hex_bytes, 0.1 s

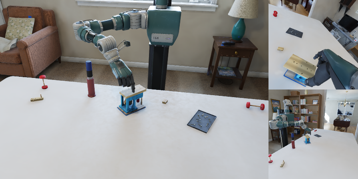R -25 522 910, 14 99 10, 58 0 -81, 53, tips 15 1 125, 15 93 126, 6 44 74, -10 40 66, -21 39 59. Base. Camera 662, 1 51 86, 100 -1 0

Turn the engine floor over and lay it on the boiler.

8877FD7F380D7637DC83A800800800800800800800800800800800800800800800800800800
